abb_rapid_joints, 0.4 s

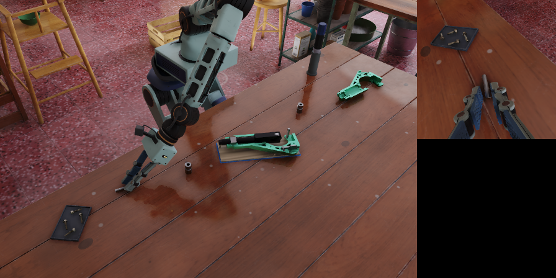R joints 15 55 -38 105 -49 15 117, 327 -520 23, -19 -68 -71, -97 26 0, 18. Torso joints 280. Base. Camera 1043 -822 880, -56 49 -68, 66 75 0
MoveAbsJ [14.7,54.8,-37.6,105.0,-49.2,15.5,117.4], vmax, fine, tool0;
g_MoveTo 17.8;
Set_torso [280.4];
Set_base [0.0,0.0,0.0];

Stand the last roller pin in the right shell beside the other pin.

MoveAbsJ [14.6,55.2,-37.9,105.0,-49.2,14.9,117.7], vmax, fine, tool0;
g_MoveTo 0.0;
